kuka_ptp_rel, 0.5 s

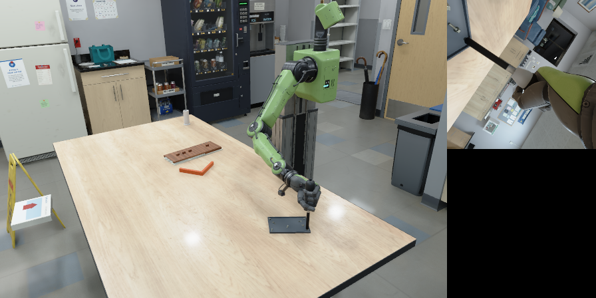R joints 5 45 72 6 -44, 596 -557 143, 70 -71 -5, 71 70 -3, 0, tips 35 64 102, 20 38 68, 5 37 67, -9 34 62. Torso joints 683. Base. Camera 1299 -1264 778, -80 45 -40, 50 86 -4

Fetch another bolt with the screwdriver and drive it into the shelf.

PTP_REL {A1 -0.11, A2 1.04, A3 0.13, A4 0.08, A5 1.12}
SET_middle({middle_x 1.4, middle_y 0.0, middle_z -1.0})
